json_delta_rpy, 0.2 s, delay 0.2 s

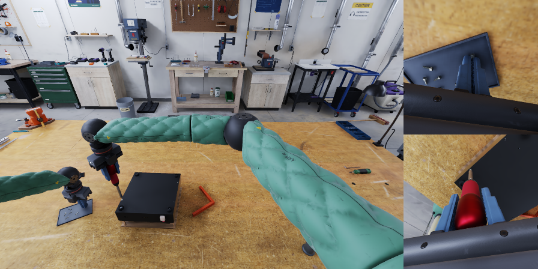R 669 379 1043, 0 0 -100, 86 -50 0, 35. L 709 616 776, 0 0 -100, -7 -100 0, 2. Camera 155 11 1574, 84 0 -54, 1 -100 1

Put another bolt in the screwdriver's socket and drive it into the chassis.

{"right": {"position": {"x": -1.4, "y": -7.5, "z": 17.2}, "grip": 0.22}, "left": {"position": {"x": -0.3, "y": -5.6, "z": 32.3}, "rotation": {"roll": -6.4, "pitch": -0.8, "yaw": -7.6}, "grip": 0.00}}
